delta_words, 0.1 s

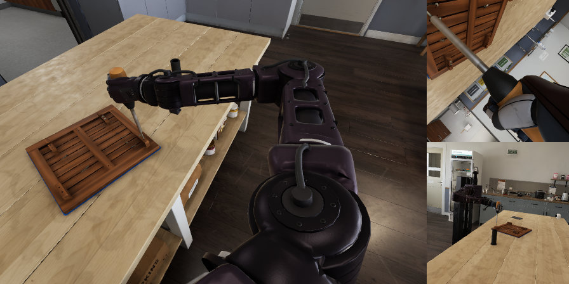R -247 322 477, -43 12 90, -87 21 -44, 0, tips 31 51 87, 17 31 69, 5 25 65, -7 21 62, -18 23 63. Base. Head -51 50. Camera 1301, 0 77 64, 100 0 0

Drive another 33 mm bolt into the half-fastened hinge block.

R left 1 down 2 near 1 tipaway 0t497511494i501507475m499513481r499514481l499510474 B500500500
